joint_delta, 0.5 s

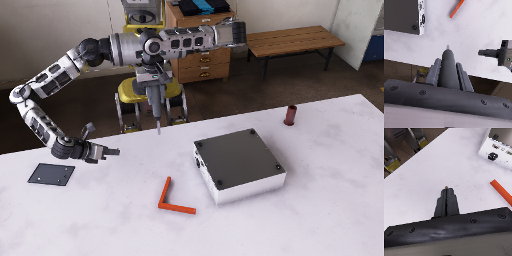R joints 46 63 -60 98 -54 78 -116, 355 -195 846, -31 76 -58, 75 57 34, 2. L joints 118 10 -90 91 -62 94 82, 368 -27 1066, -1 0 -100, 0 -100 0, 30. Torso joints 353. Base. Camera 1271 -139 1710, -74 19 -65, 25 97 0

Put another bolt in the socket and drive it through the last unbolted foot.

R469375473438667440667499 L538399475406542478744470 T498
